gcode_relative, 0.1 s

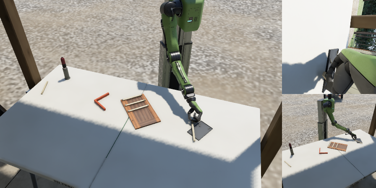R 654 -180 22, 59 -57 -58, 58 79 -19, 0, tips 18 39 106, 19 51 108, 7 43 69, -10 41 61. Base. Camera 1603 -794 1197, -73 20 -65, 27 96 -1

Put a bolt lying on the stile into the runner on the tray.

G91 G1 X-0.2 Y0.0 Z-0.4
